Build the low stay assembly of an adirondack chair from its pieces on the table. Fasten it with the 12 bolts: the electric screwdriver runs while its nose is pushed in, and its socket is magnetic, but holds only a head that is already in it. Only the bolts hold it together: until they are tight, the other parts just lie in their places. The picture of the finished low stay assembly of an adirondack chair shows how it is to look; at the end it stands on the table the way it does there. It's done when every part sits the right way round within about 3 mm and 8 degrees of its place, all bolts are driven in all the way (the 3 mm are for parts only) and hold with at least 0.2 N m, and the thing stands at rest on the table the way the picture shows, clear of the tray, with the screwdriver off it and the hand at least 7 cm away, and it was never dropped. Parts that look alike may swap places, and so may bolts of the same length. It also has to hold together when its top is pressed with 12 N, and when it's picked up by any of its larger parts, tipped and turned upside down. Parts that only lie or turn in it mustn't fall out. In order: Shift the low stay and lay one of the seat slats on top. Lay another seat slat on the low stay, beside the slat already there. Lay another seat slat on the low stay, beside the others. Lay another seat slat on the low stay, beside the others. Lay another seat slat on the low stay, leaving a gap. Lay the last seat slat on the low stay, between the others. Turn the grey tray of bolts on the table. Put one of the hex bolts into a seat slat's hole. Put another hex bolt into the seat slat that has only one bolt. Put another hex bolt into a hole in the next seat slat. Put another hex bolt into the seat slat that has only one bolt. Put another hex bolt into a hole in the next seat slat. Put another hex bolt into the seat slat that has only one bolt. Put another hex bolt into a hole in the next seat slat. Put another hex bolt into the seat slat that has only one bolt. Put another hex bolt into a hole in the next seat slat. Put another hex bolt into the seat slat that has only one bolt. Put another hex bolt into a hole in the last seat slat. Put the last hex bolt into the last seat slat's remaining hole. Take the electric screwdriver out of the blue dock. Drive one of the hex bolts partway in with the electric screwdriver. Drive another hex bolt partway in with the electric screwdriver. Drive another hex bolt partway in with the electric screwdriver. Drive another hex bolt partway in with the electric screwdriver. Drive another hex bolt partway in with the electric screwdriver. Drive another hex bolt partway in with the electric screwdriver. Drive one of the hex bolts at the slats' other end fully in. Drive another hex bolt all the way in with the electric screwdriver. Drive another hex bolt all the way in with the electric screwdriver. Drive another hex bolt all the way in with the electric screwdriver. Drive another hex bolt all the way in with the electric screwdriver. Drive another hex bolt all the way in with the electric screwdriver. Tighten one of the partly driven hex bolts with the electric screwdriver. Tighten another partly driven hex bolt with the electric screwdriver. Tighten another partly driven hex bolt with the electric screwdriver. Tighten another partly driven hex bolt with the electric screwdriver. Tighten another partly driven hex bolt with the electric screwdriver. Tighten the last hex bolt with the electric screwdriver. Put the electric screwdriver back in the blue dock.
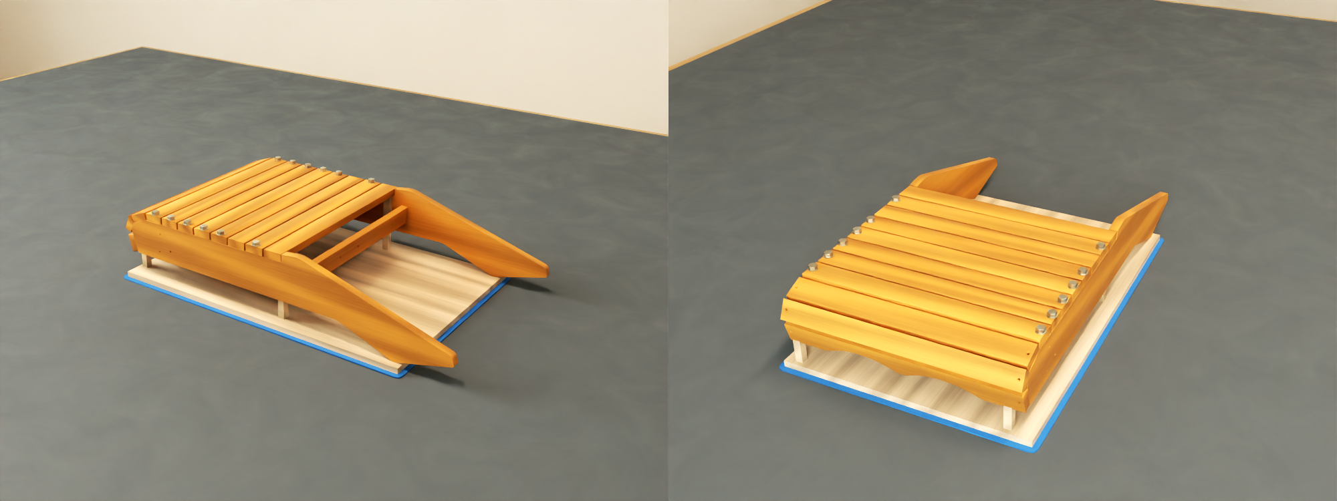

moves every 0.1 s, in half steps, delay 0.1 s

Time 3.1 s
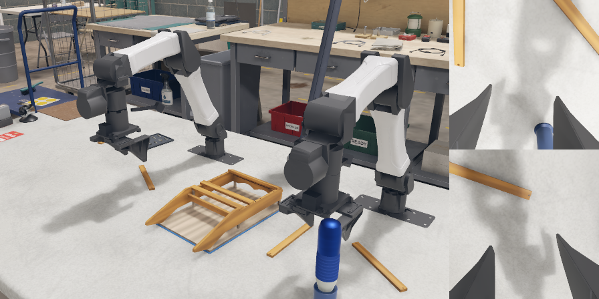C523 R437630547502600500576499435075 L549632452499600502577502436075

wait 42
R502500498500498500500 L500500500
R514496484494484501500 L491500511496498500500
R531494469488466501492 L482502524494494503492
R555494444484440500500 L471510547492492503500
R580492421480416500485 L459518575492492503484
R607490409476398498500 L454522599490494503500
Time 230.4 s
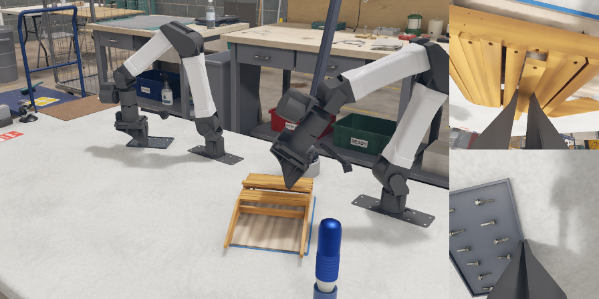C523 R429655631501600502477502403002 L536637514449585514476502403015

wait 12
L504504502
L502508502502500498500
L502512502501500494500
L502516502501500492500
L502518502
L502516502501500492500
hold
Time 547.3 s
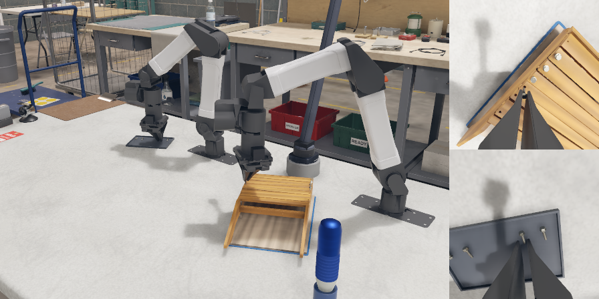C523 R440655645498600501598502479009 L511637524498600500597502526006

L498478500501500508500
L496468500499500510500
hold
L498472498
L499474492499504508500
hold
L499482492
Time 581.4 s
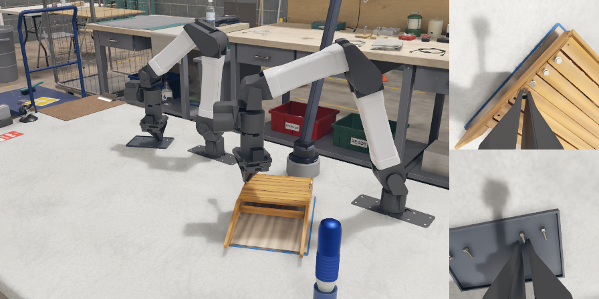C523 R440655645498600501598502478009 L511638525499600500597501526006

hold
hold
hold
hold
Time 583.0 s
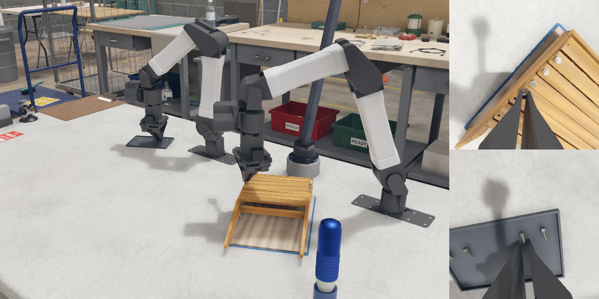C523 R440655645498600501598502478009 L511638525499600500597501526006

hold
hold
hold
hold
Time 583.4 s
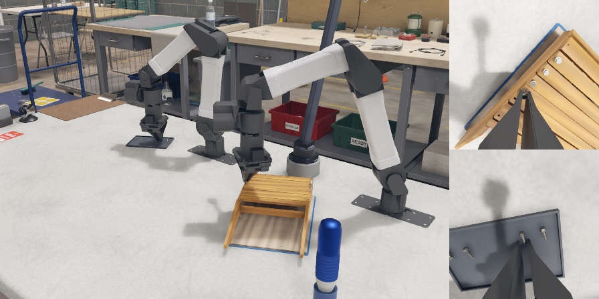C523 R440655645498600501598502478009 L511638525499600500597501526006

hold
hold
hold
hold
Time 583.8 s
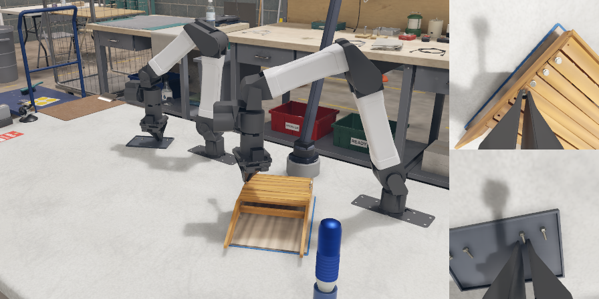C523 R440655645498600501598502478009 L511638525499600500597501526006

L498504500500498498500
L495498492500492500500
L495496492500490502500
L494494501
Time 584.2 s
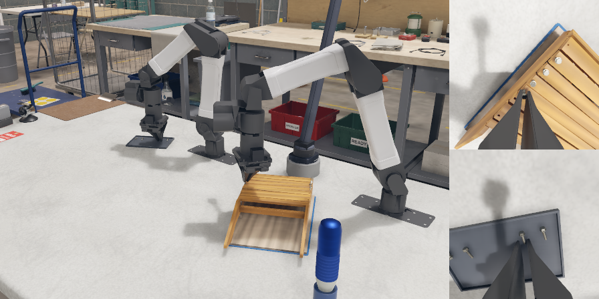C523 R440655645498600501598502478009 L510638525499600500596501526006

L495494509
L497496510
L499502506500496498500
L501516506499498494500
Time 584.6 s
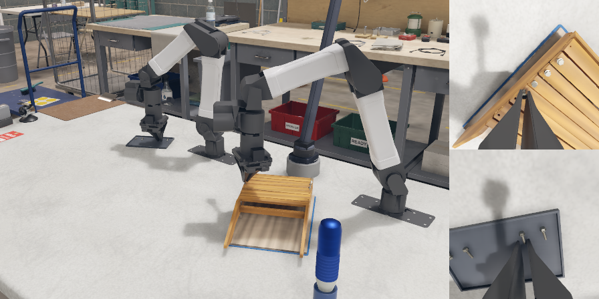C523 R440655645498600501598502478009 L510638525499600500596501529006

L505526506499500492500
L506530503499500490500
L508530499
L509528489497502490500
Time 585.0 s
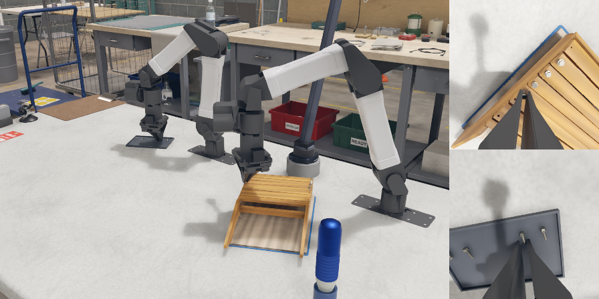C523 R440655645498600501598502478009 L510639525500600500595500530006

L510524483
L512524479495504490500
L514524480
L514524478493504489500
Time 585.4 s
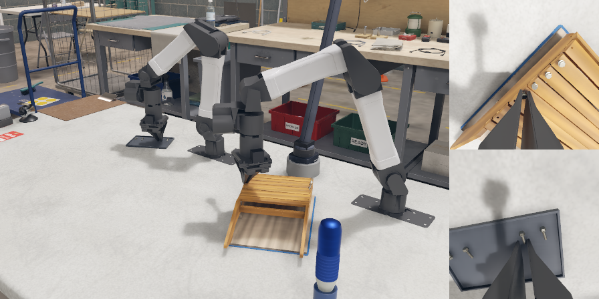C523 R440655645498600501598502478009 L510639524500600499596500530006

L514524476
L515524474
L512522481
L508518497497500492500
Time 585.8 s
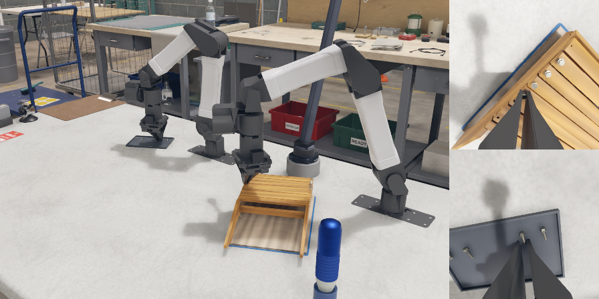C523 R440655645498600501598502478009 L510639524501600499596500528006

L505516506499498494500
L505516508
hold
hold
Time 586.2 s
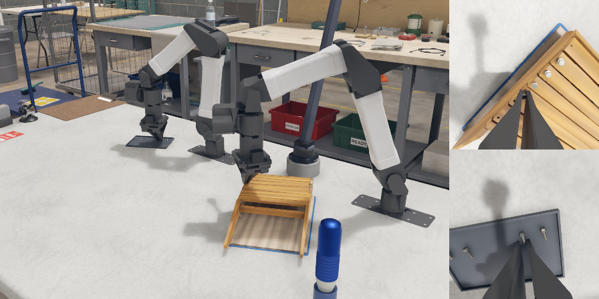C523 R440655645498600501598502478009 L510639525500600499596500528006

hold
hold
hold
hold
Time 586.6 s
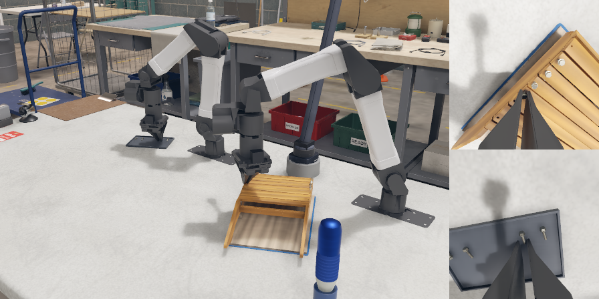C523 R440655645498600501598502478009 L510639525500600499596500528006

hold
hold
hold
hold
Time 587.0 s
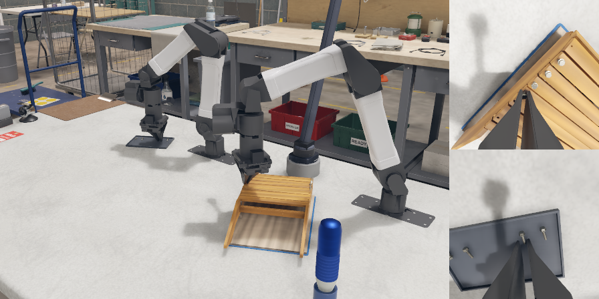C523 R440655645498600501598502478009 L510639525500600499596500528006

hold
hold
hold
hold
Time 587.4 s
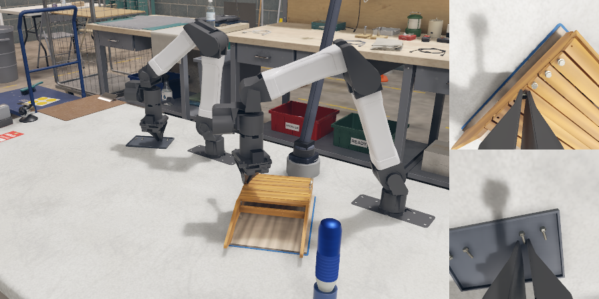C523 R440655645498600501598502478009 L510639525500600499596500528006

hold
hold
hold
hold
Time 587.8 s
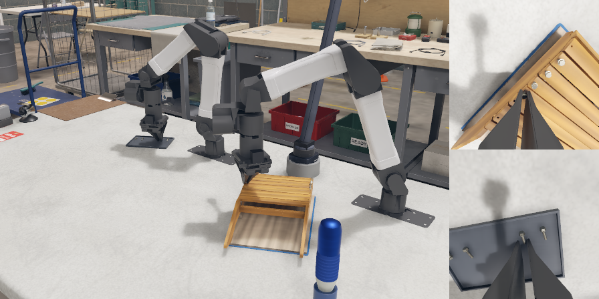C523 R440655645498600501598502478009 L510639525500600499596500528006

hold
hold
hold
hold
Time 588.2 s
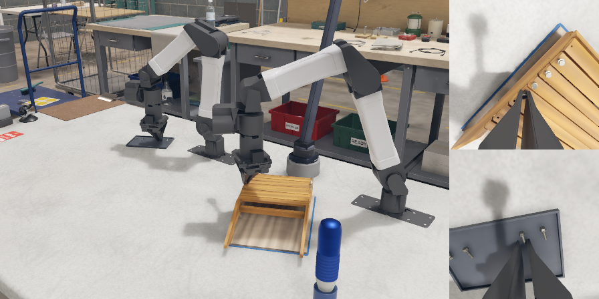C523 R440655645498600501598502478009 L510639525500600499596500528006

hold
hold
hold
hold
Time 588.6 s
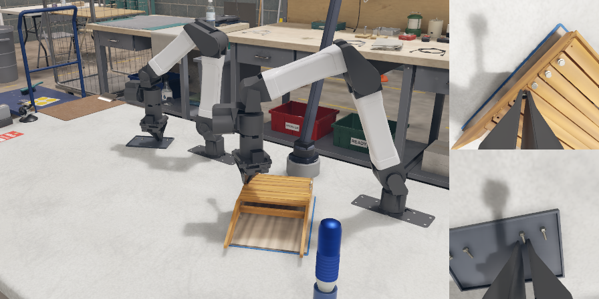C523 R440655645498600501598502478009 L510639525500600499596500528006

hold
R506510501500502496491 L504514502499500494515
L502506500500500498510
L498498500500500500500
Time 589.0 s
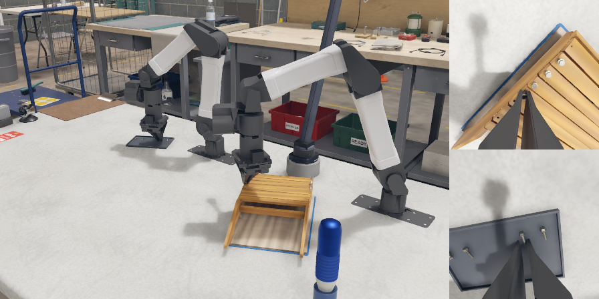C523 R440655645499600501598501478003 L510639525500600499596500528013

L498496500500500502500
hold
L498496500
R502508502
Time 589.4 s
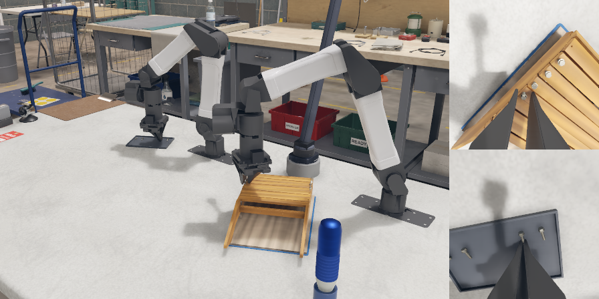C523 R440655645499600501598501478001 L510639525500600500596500528016

R502492498498506500500
R499472494498510504500 L498494500
R498458476494520505500 L496484500499500506500
R493444452488530505500 L496470500499500510500
